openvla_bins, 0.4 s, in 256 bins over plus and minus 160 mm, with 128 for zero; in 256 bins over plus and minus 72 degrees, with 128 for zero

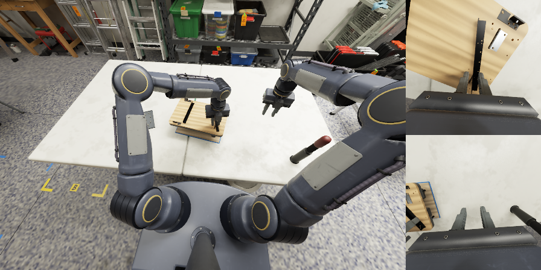R 318 -107 652, 1 52 86, 96 23 -15, 32. L 68 -65 726, 0 52 85, 99 -9 5, 22. Base. Camera 695, 0 -52 -85

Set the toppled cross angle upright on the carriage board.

128 128 128 128 128 128 75 128 128 128 128 128 127 0 128 128 128
